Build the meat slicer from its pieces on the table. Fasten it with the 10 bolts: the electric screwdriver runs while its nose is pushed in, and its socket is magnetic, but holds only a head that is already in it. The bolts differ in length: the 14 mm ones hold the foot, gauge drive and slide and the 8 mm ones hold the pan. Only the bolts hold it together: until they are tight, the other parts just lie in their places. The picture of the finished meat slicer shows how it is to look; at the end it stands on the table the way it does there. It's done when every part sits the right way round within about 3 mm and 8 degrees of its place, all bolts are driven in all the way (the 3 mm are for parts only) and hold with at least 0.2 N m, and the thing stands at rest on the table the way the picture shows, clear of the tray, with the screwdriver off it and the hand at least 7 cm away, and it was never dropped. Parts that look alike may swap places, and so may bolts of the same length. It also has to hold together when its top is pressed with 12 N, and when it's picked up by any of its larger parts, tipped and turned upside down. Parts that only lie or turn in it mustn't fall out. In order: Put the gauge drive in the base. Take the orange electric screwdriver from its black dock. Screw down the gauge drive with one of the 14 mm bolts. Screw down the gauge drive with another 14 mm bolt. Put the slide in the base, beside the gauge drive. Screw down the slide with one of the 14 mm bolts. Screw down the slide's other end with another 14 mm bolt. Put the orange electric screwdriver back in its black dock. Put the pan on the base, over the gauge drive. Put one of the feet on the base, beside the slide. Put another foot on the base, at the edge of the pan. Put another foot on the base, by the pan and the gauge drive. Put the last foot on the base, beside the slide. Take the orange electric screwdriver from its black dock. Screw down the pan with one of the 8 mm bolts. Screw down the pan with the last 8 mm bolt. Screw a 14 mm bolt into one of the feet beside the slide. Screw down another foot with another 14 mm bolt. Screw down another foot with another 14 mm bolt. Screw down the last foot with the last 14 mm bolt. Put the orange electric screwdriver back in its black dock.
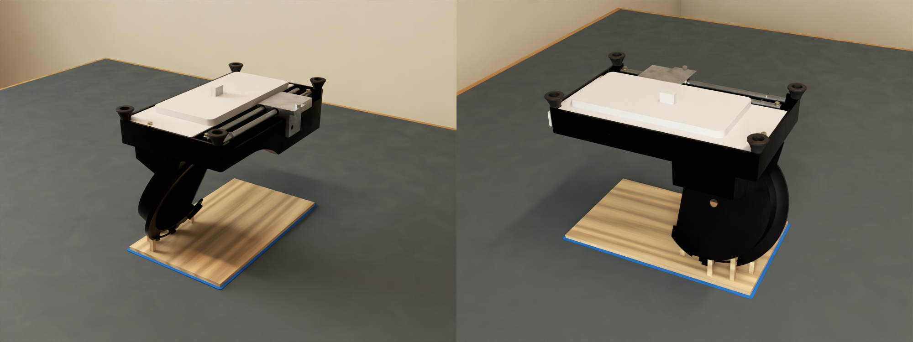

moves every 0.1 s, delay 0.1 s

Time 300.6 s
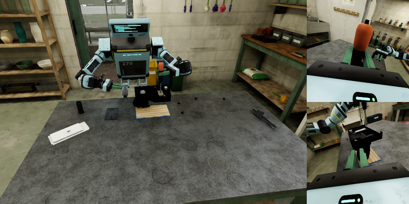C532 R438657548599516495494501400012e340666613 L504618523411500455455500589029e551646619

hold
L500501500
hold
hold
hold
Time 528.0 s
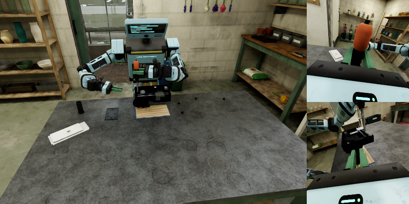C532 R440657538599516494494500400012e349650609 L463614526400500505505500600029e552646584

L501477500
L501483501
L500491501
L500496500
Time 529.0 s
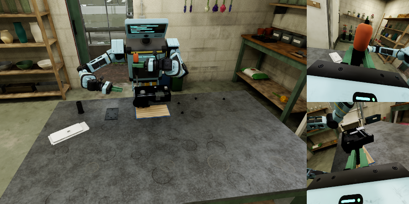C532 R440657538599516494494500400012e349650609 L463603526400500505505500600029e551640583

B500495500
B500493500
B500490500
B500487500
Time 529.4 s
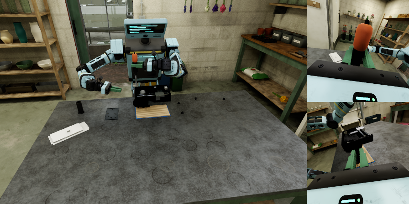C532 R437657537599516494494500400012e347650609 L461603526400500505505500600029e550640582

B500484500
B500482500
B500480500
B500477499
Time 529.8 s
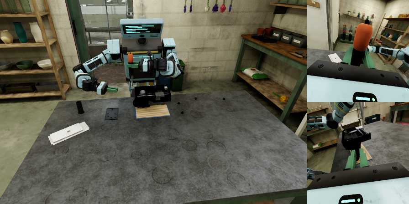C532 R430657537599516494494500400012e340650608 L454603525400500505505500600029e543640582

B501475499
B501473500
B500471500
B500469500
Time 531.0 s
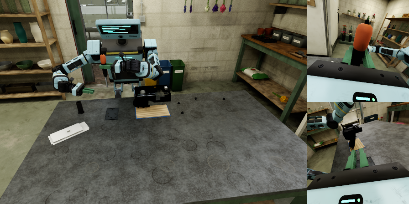C532 R387657532599516494494500400012e299650603 L411603520400500505505500600029e501640576

B500461499
B500461500
B501461500
B501462499
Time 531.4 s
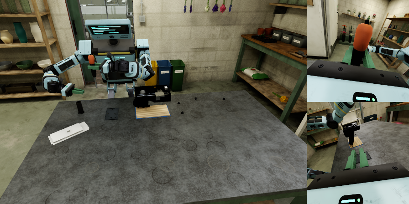C532 R369657530599516494493500400012e281650602 L393603518400500506506500600029e484640575

B500462499
B500463500
B500465500
B500466500
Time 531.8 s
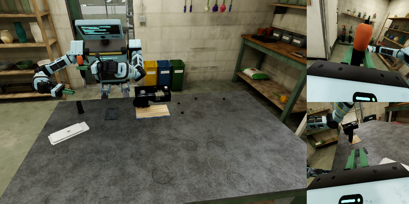C532 R353657528599516493493500400012e264650600 L376603516400500506506500600029e467640572

B500467500
B501468500
B501470499
B500473499
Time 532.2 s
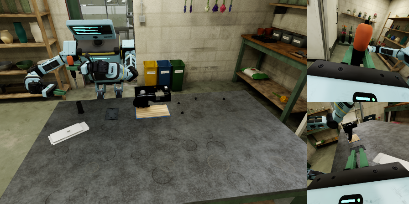C532 R338657526599516493493500400012e250650598 L362603515400500506506500600029e452640571

B500475500
B500477500
B500479500
B500481500
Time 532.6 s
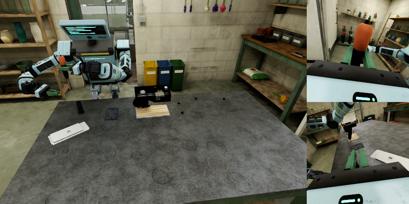C532 R327657525599516493493500400012e238650597 L351603514400500506506500600029e441640569

B500484500
B500486500
B500489500
B500492500
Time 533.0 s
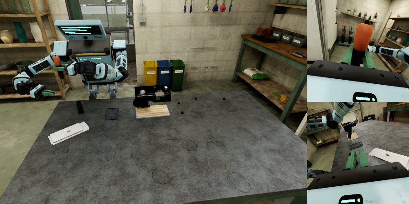C532 R320657525599516493493500400012e231650597 L344603513400500506506500600029e433640569

B500495500
hold
hold
hold
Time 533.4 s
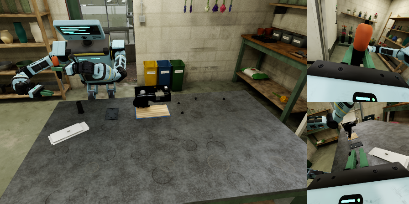C532 R319657524599516493493500400012e228650596 L342603513400500506506500600029e431640568

hold
hold
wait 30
L500502502
L501506505
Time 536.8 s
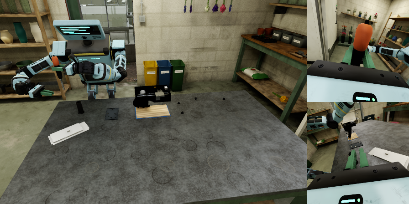C532 R319657524599516493493500400012e228650596 L342603513400500506506500600029e431640568

L503514509
L504523515
L504531522
L505537527
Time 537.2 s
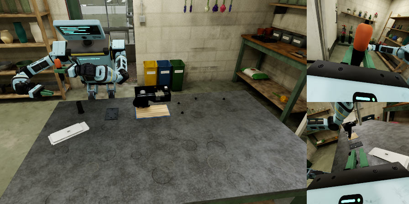C532 R319657524599516493493500400012e228650596 L343610517400500506506500600029e435647571

L506540529
L507541529
L507538528
L505535525
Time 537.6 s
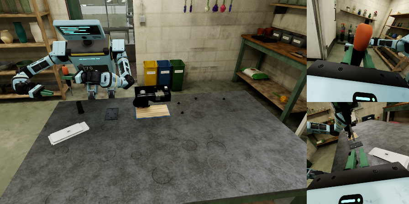C532 R319657524599516493493500400012e228650596 L346627529400499505505500600029e444662579

L503528519
L502518512500500500500
L501510507
hold
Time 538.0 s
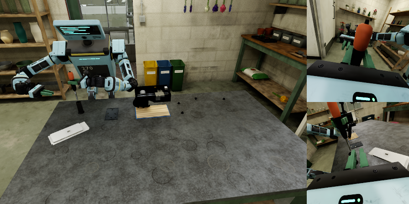C532 R319657524599516493493500400012e228650596 L348640537400499505505500600029e449672587

hold
L500499500
hold
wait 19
L500501500
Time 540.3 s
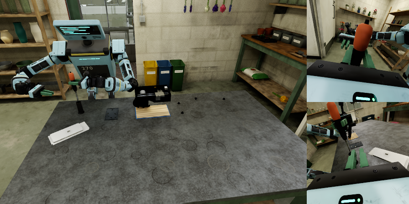C532 R319657524599516493493500400012e228650596 L348641538400500506505500600029e449672588

L500503500
L500507500
L501510500
L501512500
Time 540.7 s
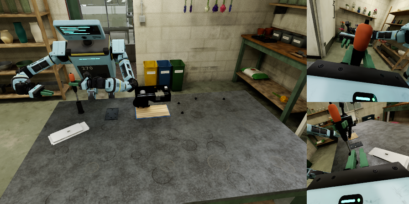C532 R319657524599516493493500400012e228650596 L348643538400500505505500600029e449673589

L500514501
L499516501
L498518500
L499521500
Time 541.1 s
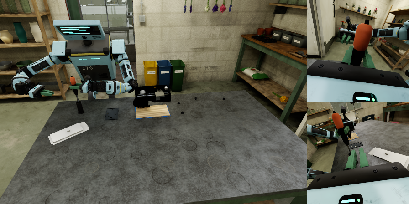C532 R319657524599516493493500400012e228650596 L348650538400500505505500600029e449676591

L500523500
L500523500
L500521499
L500516500
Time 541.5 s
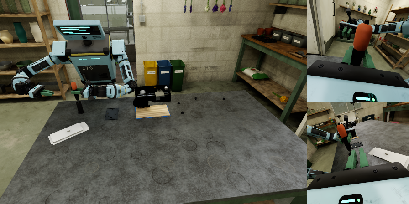C532 R319657524599516493493500400012e228650596 L348660538400500506506500600029e447680594

L500510500
L500504500
hold
hold
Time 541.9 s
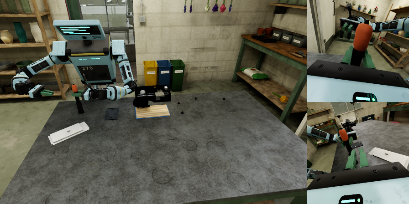C532 R319657524599516493493500400012e228650596 L348664538400500506506500600029e446682596

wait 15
L500500501
L501502501
L501503500
L501503500
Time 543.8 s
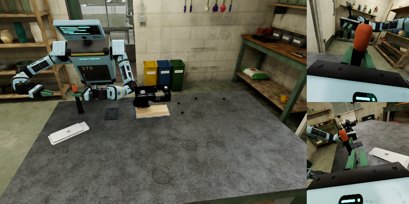C532 R319657524599516493493500400012e228650596 L348665538400500506506500600029e446682596

L500503500
L500504500
L500504500
L500504500
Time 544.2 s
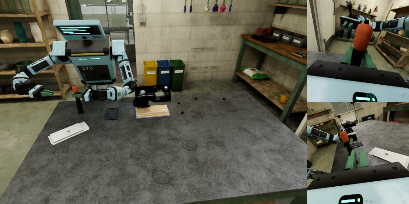C532 R319657524599516493493500400012e228650596 L348666538400500506506500600029e446683597

L500504499
L500504499
L500499500
hold
